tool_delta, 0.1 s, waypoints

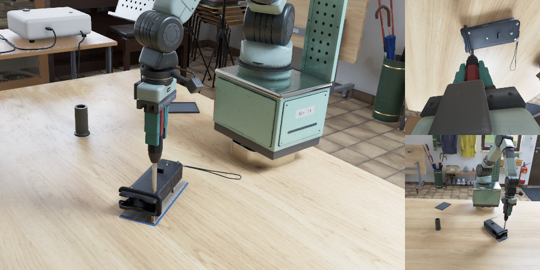R -73 441 981, 0 100 0, 33 0 95, 30. Camera 1405, 2 40 91, 100 -6 0

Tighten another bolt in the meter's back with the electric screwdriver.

R500500500500500499470
